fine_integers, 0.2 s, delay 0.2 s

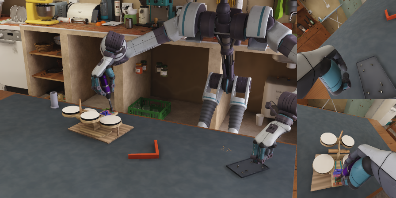R 642 -427 949, -12 21 -97, 76 -61 -22, 25, tips 22 36 153, 33 80 154, 9 82 154. L 781 362 830, 0 0 -100, -91 42 0, 0, tips 24 -44 134, 27 -72 136, 9 -54 93. Base. Camera 2017 472 1547, -84 -41 -37, -44 90 0
64214,-42739,94863,-26149,-12460,206,2494,2178,3565,15290,3332,8028,15419,872,8171,15371,78117,36164,83003,16846,-26506,22,0,2450,-4421,13376,2685,-7223,13569,855,-5434,9257,0,0,0

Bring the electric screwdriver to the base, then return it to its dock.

64199,-42730,94977,-26153,-12461,199,984,2427,6159,14466,3152,6851,15059,865,6955,14876,78076,36210,83020,16846,-26507,27,0,2442,-4432,13375,2683,-7224,13570,853,-5440,9264,-17,4,3
